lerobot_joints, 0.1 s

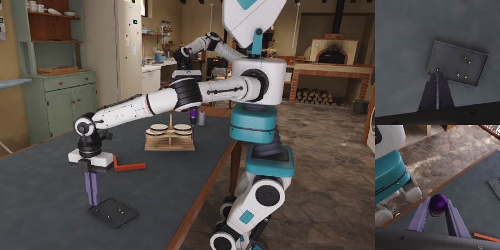R joints 120 11 -108 98 -26 57 112, 290 117 1044, -40 45 -80, 75 67 0, 35. L joints 94 60 -122 52 111 -70 79, 490 579 808, 0 -2 -100, -100 -4 0, 5. Torso joints 339. Base. Camera -5 1240 1311, 27 -92 -29, -96 -29 4
{"right_j1.pos": 120.2, "right_j2.pos": 11.5, "right_j3.pos": -107.9, "right_j4.pos": 98.4, "right_j5.pos": -26.4, "right_j6.pos": 57.2, "right_j7.pos": 112.2, "right_grip.pos": 27, "left_j1.pos": 94.0, "left_j2.pos": 60.4, "left_j3.pos": -121.7, "left_j4.pos": 51.9, "left_j5.pos": 110.8, "left_j6.pos": -69.8, "left_j7.pos": 79.4, "left_grip.pos": 4, "t1.pos": 339.3, "forward.pos": 0.0, "left.pos": 0.0, "turn_left.pos": 0.0}

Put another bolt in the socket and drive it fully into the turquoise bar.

{"right_j1.pos": 120.2, "right_j2.pos": 11.6, "right_j3.pos": -107.8, "right_j4.pos": 98.4, "right_j5.pos": -26.3, "right_j6.pos": 57.3, "right_j7.pos": 112.1, "right_grip.pos": 20, "left_j1.pos": 90.7, "left_j2.pos": 59.4, "left_j3.pos": -120.9, "left_j4.pos": 48.8, "left_j5.pos": 111.5, "left_j6.pos": -68.0, "left_j7.pos": 77.3, "left_grip.pos": 6, "t1.pos": 339.4, "forward.pos": -0.1, "left.pos": 0.0, "turn_left.pos": 0.0}
